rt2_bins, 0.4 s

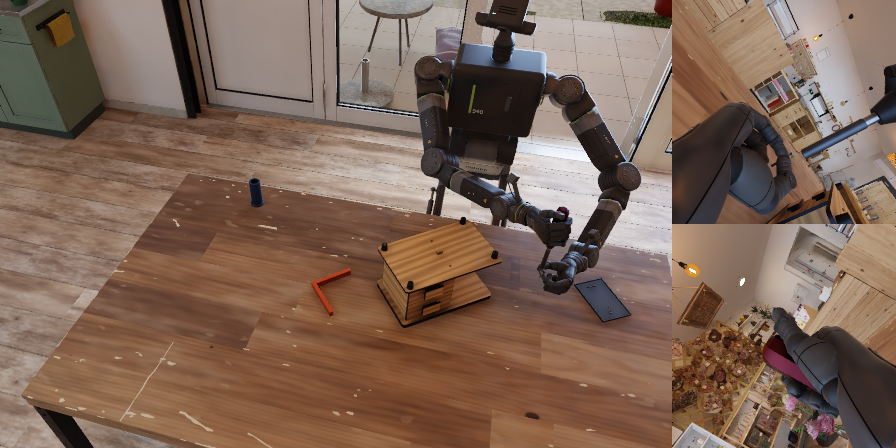R 618 258 1123, 6 96 28, 99 -9 10, 0, tips 67 96 77, 21 34 81, 5 28 67, -11 27 62, -27 37 71. L 622 202 916, 35 -92 17, -94 -35 1, 0, tips 19 -41 105, 19 -53 107, 6 -45 62, -10 -43 56, -22 -42 51. Base. Camera 1743 -56 2065, -70 -20 -69, -27 96 -1

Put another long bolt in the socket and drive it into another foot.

0 128 128 128 128 128 128 255 128 128 128 128 128 128 128 128 128 128 128 128 128 128 128 124 125 128 128 128 128 255 128 128 128 128 128 128 128 128 128 128 128 128 128 128 128 128 128 128
